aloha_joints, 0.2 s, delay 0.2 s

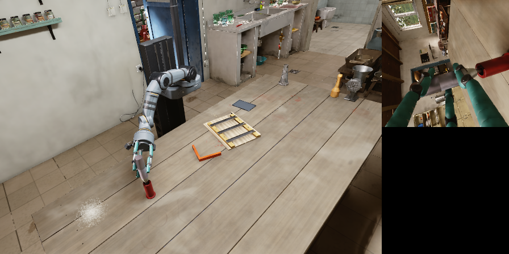R joints 5 67 68 73 122 54 73, 576 -635 938, 74 -64 -21, -47 -26 -85, 52. Torso joints 704. Base. Camera 1296 -894 1657, -64 51 -58, 67 73 -10
[0.087, 1.167, 1.181, 1.276, 2.125, 0.937, 1.268, 0.41, 0.704, 0.000, 0.000, 0.000]

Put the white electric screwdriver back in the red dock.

[0.087, 1.167, 1.209, 1.264, 2.132, 0.954, 1.247, 0.10, 0.704, 0.000, 0.000, 0.000]
